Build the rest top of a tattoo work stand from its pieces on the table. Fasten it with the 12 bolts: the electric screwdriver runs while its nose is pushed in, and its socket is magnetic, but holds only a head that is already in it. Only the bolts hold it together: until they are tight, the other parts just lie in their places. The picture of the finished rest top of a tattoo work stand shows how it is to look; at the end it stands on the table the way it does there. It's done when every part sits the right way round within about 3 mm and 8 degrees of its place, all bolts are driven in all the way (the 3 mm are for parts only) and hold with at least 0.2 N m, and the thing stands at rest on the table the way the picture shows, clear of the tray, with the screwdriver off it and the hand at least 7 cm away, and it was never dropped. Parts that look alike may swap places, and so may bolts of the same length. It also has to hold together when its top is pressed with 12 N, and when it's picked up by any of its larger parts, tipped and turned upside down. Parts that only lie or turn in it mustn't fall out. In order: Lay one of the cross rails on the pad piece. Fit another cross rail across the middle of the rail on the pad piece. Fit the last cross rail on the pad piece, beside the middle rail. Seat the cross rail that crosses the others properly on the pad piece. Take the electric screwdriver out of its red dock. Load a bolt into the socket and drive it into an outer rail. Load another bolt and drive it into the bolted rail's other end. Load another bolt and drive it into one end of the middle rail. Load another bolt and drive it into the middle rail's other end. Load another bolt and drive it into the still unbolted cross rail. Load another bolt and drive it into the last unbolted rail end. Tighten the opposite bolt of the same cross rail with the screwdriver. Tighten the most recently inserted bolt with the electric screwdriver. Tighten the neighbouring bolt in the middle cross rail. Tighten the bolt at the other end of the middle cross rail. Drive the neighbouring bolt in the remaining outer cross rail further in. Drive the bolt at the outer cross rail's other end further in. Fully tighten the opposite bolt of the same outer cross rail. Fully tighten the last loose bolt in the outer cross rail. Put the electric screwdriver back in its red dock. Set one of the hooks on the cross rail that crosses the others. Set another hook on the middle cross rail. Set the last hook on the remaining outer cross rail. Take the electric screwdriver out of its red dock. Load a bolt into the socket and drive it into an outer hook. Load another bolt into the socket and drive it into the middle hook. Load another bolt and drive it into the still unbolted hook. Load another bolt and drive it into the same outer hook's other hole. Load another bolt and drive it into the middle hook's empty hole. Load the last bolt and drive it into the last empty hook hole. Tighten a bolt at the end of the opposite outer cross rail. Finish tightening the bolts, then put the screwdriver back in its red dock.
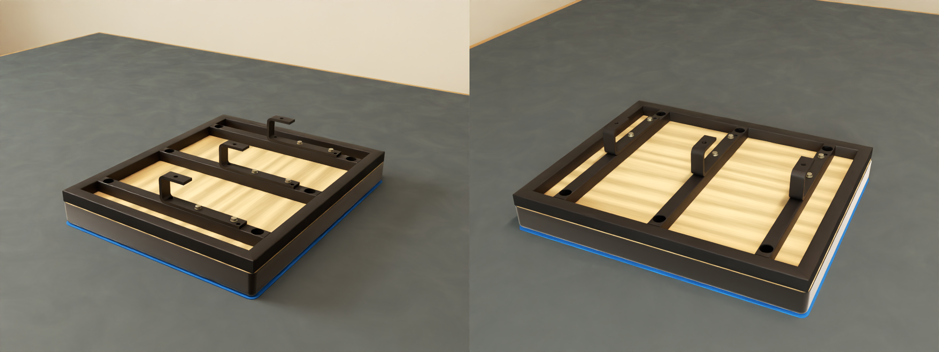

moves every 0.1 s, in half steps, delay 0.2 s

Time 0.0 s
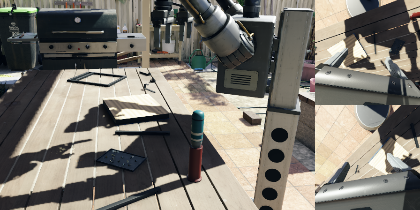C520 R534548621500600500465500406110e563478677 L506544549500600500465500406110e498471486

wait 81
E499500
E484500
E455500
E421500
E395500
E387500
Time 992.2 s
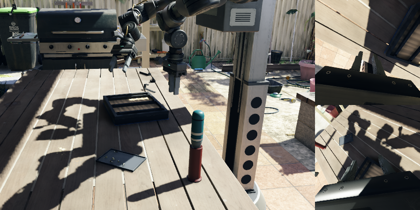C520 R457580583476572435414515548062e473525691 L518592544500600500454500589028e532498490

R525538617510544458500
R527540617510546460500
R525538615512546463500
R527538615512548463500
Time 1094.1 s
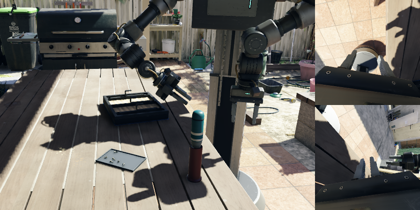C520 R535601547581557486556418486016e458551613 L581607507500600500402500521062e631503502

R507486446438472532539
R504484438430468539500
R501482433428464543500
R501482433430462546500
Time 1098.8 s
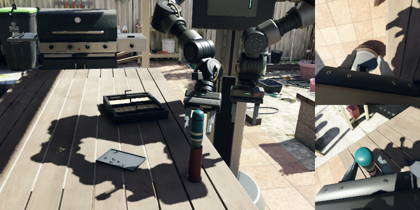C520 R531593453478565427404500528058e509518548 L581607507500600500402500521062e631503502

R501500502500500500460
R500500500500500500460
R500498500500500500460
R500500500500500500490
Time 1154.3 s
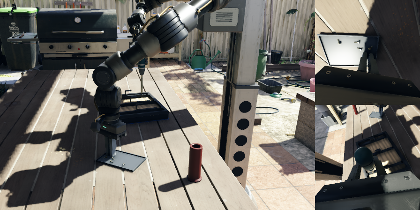C520 R481581631515564425402500481036e480509739 L461633488500600500419500559006e509524486

hold
hold
hold
hold
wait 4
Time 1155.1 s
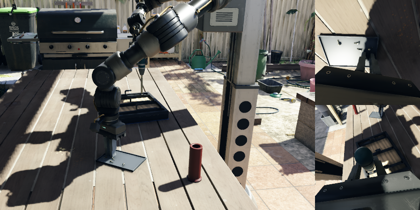C520 R481581631515564425402500481036e480509739 L461633488500600500419500559012e508524487

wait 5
R500500500
R500502500
hold
hold
hold
hold
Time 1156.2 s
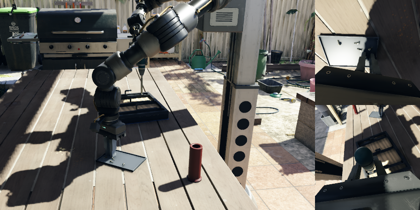C520 R481582631515564425402500481036e480510739 L461633487500600500419500559012e508524487

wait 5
L500496500
R500500500 L500492500
R500502502 L500482500
R502506502 L502470500
R502508502 L502460500
R502512500 L502458500
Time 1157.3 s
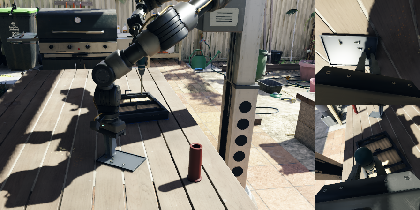C520 R481582631515564425402500481036e480510739 L461631488500600500419500559012e509523486

R500512500 L498462500
L500472500
R500508500 L500484500
hold
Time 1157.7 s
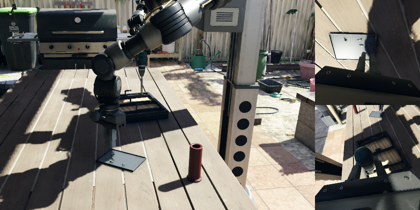C520 R481583631515564424402500481036e481511739 L461622488500600500419500559012e511517482

R502508500
hold
hold
R500508500
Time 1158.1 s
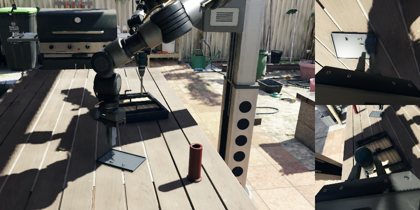C520 R481583631514564424402500481036e481511739 L461621488500600500419500559012e511517481

hold
hold
hold
hold
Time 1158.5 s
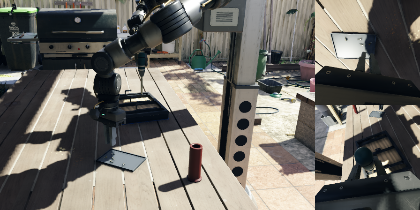C520 R481583631515564424402500481036e481511739 L461621488500600500419500559012e511517481

hold
R502508500
hold
hold
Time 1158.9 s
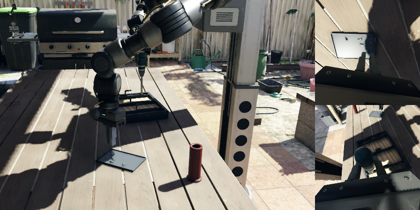C520 R481583631515564424402500481036e481511739 L461621488500600500419500559012e511517481

R500502500
R500494500
R500490500
hold
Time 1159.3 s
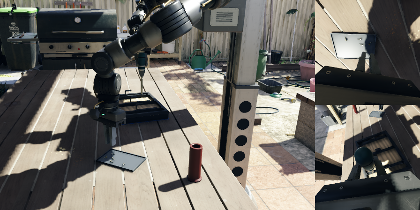C520 R481583631515564424402500481036e481511739 L461621488500600500419500559012e511517481

R502498500
hold
R502500502
hold
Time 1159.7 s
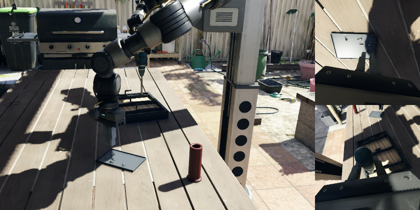C520 R481583631515564425402500481036e481511739 L461621488500600500419500559012e511517481

hold
hold
hold
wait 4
R500502500
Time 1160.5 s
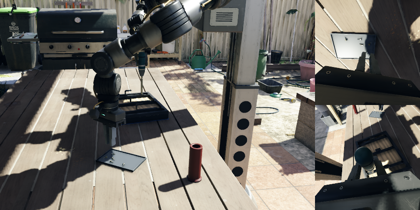C520 R481583631514564424402500481036e481511740 L461621488500600500419500559012e511517481

R500506500
R500510500
R502512500500502500500
hold
R500508500
R500506500500502498500
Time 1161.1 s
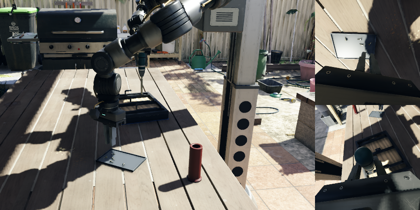C520 R481583631514564424402500481036e481511739 L461621488500600500419500559012e511517481

hold
hold
R500506500500502498500
hold
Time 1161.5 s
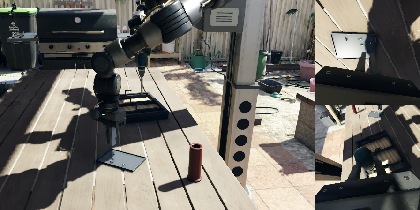C520 R481584631513564424402500483036e481512740 L461621488500600500419500559012e511517481

R500502500500502500500
R502490500
R500482500500502500500
R500484500
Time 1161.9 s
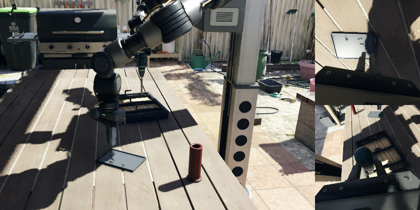C520 R481583631512564424401500484036e482512740 L461621488500600500419500559012e511517481

hold
R502494500
R502498500500502500500
R500498500
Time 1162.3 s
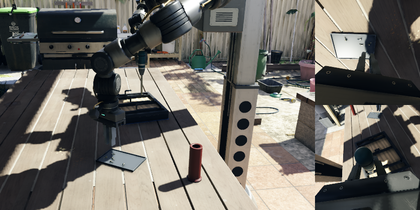C520 R481581631512564424401500484036e482511741 L461621488500600500419500559012e511517481

hold
hold
hold
hold
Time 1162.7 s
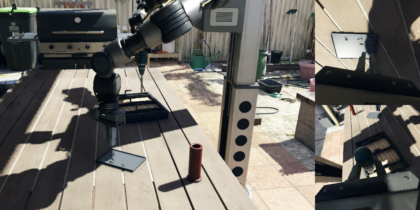C520 R481581631511564424401500485036e482511741 L461621488500600500419500559012e511517481

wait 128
R500496500
R500492500
R502480500e494482499
R502468500
R500452498
R499442494
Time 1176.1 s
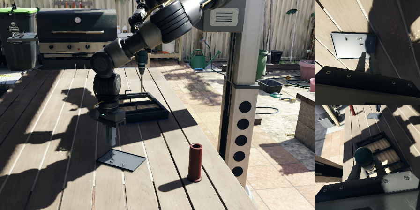C520 R481579631511564424401500485036e481508741 L461622488500600500419500559012e511517481

R501442490
R505450487
R505466485
R503482488
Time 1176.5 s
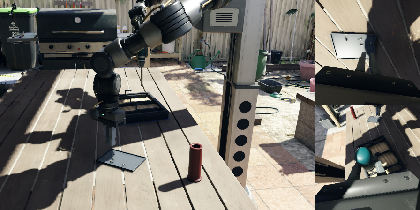C520 R481569630511564424401500486036e480502741 L461621488500600500419500559012e511517481

R501494492
hold
R500498500
hold
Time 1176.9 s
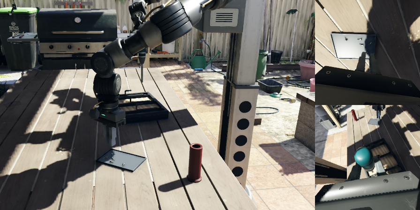C520 R482566628511564424401500485036e479501740 L461621487500600500419500559012e511517481

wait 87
R500502502
R500510504
R501522508
R499538512
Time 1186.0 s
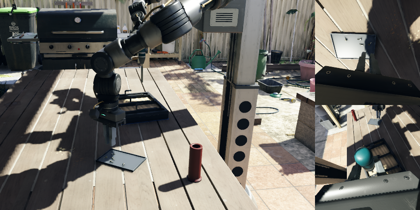C520 R481566628511564424401500485036e479501740 L461621488500600500419500559012e511517481

R497548514
R497550514
R499540510e504518498
R501526506
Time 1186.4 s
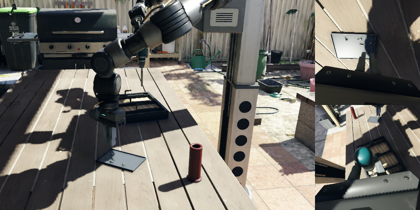C520 R481574630511564424401500485036e481507741 L461621488500600500419500559012e511517481

R500514502502500500500
hold
hold
hold
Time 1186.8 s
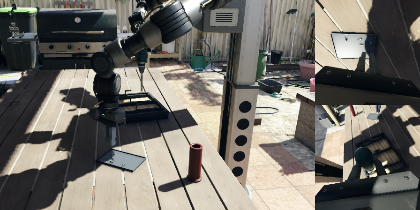C520 R481579631511564424401500485036e481508740 L461621488500600500419500559012e511517481

hold
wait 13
R502502502
R500506502498498500500
R500510502
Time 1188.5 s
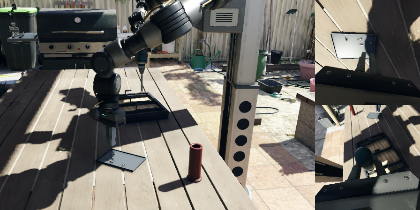C520 R481579631511564424401500485036e480508740 L461621488500600500419500559012e511517481

R500510502
R502508502
R502506500
hold
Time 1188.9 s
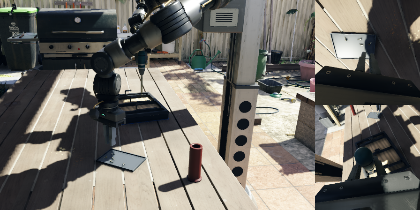C520 R481581631512564424401500485036e481510740 L461621488500600500419500559012e511517481

hold
R500498502
hold
hold
hold
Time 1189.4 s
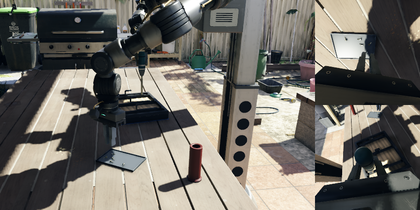C520 R481582631512564424401500485036e481510740 L461621488500600500419500559012e511517481

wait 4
R500500500
R500502500
hold
hold
hold
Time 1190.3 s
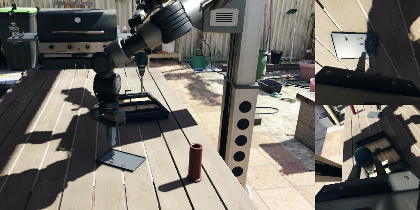C520 R481583631512564424401500485036e481511740 L461621488500600500419500559012e511517481

hold
hold
hold
hold
